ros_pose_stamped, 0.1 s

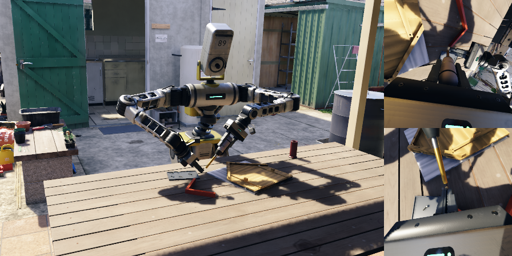R 380 -207 58, 0 67 -74, 100 0 0, 2. L 384 -94 159, 0 -65 -76, 0 -76 65, 32. Base. Camera 1786 -891 666, -88 40 -25, 41 91 3
right_pose: {position: {x: 0.3802, y: -0.2066, z: 0.0577}, orientation: {x: -0.661, y: -0.658, z: -0.256, w: 0.255}}
right_gripper: {position: 0.0017}
left_pose: {position: {x: 0.3842, y: -0.0944, z: 0.1594}, orientation: {x: 0.937, y: 0.000, z: -0.001, w: 0.349}}
left_gripper: {position: 0.0322}
base: {forward: 0.0000, left: 0.0000, turn_left: 0.000}

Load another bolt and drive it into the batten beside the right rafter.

right_pose: {position: {x: 0.3800, y: -0.2066, z: 0.0577}, orientation: {x: -0.661, y: -0.658, z: -0.256, w: 0.255}}
right_gripper: {position: 0.0000}
left_pose: {position: {x: 0.3837, y: -0.0945, z: 0.1599}, orientation: {x: 0.937, y: 0.000, z: -0.001, w: 0.350}}
left_gripper: {position: 0.0222}
